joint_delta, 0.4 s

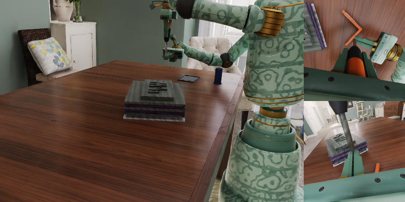R joints 45 10 -30 83 116 -71 -46, 559 48 152, 9 99 -12, 100 -9 0, 1. L joints 110 14 -79 75 142 -132 111, 558 58 271, 0 0 -100, 0 -100 0, 30. Torso joints 242. Base. Camera 107 1447 391, 33 -89 -31, -93 -36 4

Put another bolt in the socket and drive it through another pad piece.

R499497503496506499492499 L496501500503495503500470 B500500500
